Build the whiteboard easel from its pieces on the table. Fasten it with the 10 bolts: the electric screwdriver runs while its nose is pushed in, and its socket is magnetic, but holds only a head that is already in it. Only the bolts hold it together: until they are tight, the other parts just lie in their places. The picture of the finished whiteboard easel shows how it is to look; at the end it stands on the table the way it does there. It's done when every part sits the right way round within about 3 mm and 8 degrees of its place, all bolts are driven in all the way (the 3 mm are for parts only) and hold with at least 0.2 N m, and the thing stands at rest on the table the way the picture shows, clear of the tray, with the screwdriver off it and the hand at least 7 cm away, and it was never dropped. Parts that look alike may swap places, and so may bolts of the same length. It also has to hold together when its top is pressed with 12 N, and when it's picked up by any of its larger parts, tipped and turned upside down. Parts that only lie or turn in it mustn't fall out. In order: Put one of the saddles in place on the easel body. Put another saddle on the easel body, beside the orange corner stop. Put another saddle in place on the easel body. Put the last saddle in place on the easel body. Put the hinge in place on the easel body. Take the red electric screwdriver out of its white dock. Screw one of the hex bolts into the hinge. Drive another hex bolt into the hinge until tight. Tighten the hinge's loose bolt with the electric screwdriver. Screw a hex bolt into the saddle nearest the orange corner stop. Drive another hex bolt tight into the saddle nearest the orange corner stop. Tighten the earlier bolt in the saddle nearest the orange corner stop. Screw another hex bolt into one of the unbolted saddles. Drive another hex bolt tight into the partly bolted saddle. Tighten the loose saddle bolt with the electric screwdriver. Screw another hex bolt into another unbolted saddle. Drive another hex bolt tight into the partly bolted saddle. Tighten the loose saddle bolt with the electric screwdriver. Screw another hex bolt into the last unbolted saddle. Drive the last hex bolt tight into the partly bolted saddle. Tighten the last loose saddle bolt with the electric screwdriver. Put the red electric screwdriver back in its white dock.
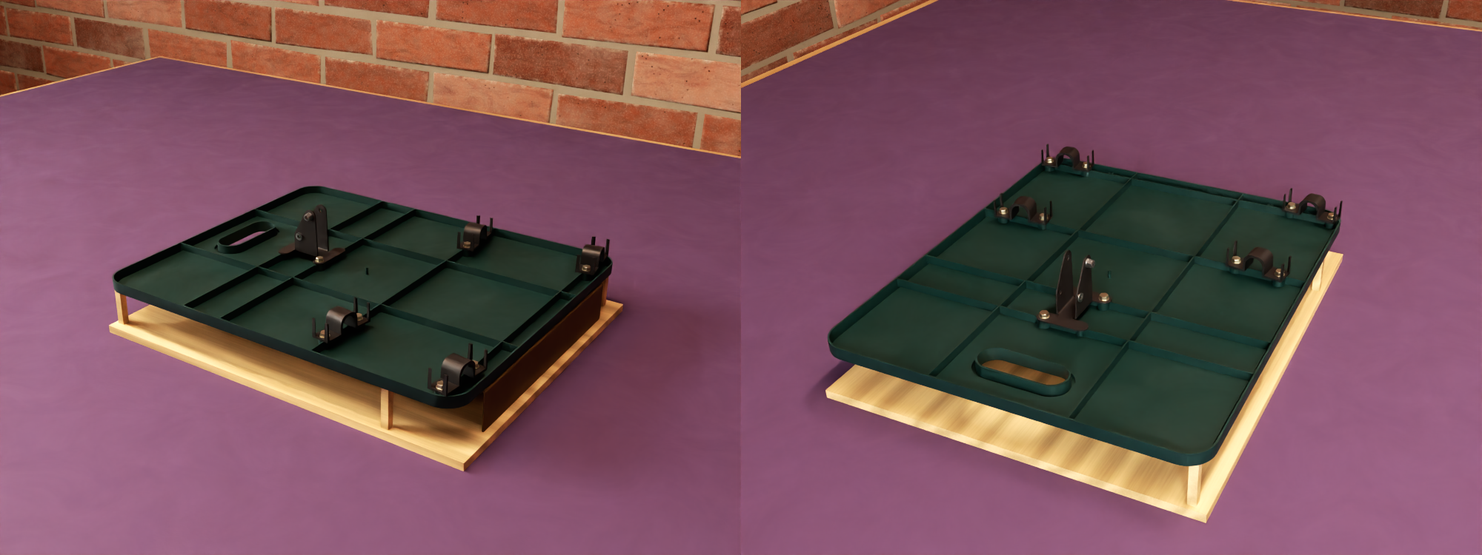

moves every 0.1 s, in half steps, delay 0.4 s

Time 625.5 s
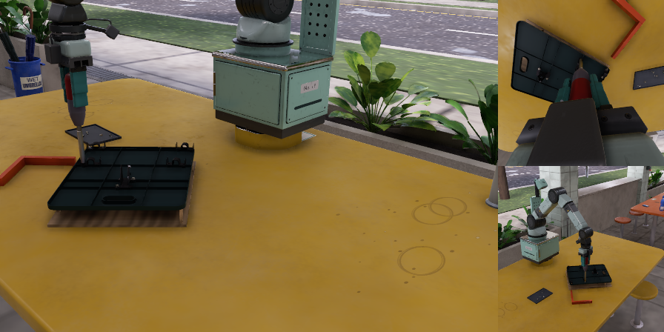C523 R411572501499600499434500575035e458462545

hold
R500506500
R500508500
hold
R500506500
hold
R500506500
hold
R500506500
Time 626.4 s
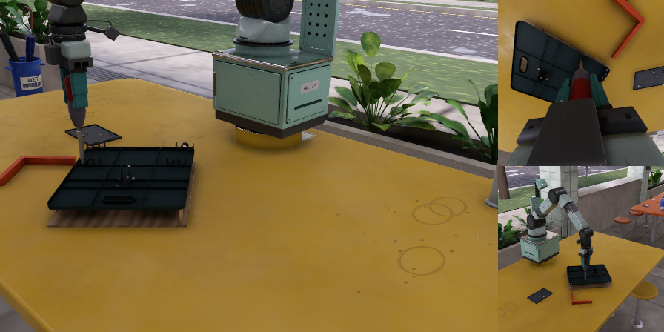C523 R411573501499600500434500575035e457462545

hold
R500508500
hold
hold
hold
